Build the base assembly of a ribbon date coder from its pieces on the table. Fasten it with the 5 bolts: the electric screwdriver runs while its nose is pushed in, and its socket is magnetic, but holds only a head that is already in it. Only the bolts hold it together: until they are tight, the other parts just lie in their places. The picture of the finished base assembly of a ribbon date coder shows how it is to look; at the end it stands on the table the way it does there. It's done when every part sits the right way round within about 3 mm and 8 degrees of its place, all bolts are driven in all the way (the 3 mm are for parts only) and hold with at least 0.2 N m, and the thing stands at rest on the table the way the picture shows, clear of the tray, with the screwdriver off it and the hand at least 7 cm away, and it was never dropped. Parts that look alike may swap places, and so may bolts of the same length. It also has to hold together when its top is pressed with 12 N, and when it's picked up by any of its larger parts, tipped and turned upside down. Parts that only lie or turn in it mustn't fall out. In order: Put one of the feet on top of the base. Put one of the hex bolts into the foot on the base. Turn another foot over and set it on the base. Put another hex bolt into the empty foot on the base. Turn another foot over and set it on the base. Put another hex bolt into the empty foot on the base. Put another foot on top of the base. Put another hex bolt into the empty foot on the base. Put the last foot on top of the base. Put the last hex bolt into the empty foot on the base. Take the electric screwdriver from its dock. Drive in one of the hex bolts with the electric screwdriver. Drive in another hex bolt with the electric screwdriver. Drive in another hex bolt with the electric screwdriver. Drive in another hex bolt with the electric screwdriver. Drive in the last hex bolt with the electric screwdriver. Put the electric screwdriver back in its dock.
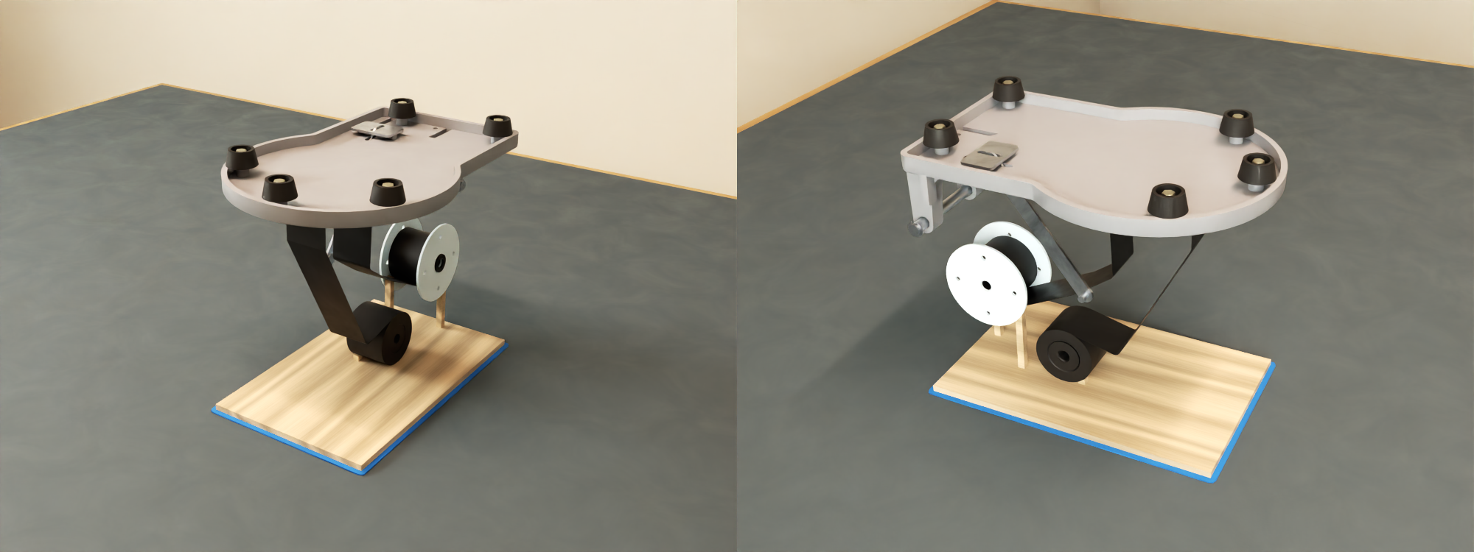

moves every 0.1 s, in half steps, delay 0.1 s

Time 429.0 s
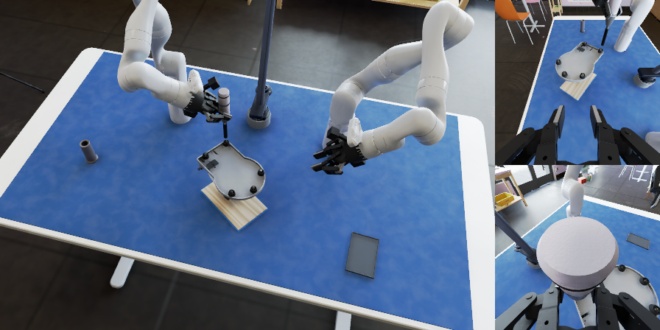C555 R488740475574564519527498404035e425653528 L554740427433573514521500598039e633663487

R500500500
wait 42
R500500500
R502506500
R502512498
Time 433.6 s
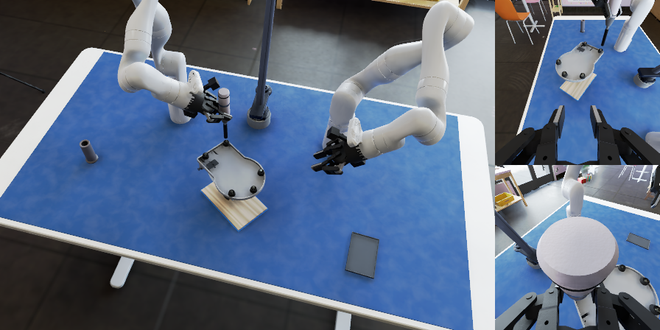C555 R488741475574564519527498404035e424653527 L554740427433573514521500598039e633663487

R502514498
R500512498
R500508498
R498504498
